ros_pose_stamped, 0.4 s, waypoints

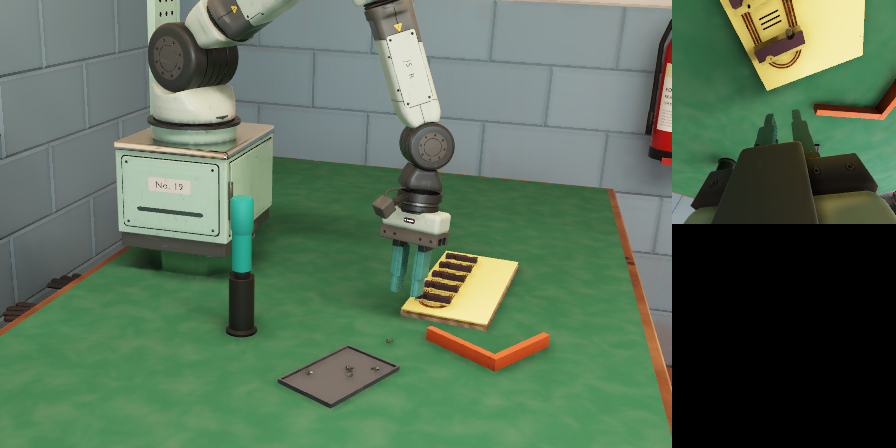R 416 -177 66, -5 -13 -99, 95 -30 0, 24. Camera 577 -1385 552, -21 93 -31, 97 24 4
pose: {position: {x: 0.4163, y: -0.1767, z: 0.0657}, orientation: {x: 0.805, y: 0.590, z: -0.057, w: 0.039}}
gripper: {position: 0.0240}

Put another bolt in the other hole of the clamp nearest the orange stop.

pose: {position: {x: 0.4157, y: -0.1819, z: 0.0732}, orientation: {x: 0.808, y: 0.585, z: -0.061, w: 0.039}}
gripper: {position: 0.0640}
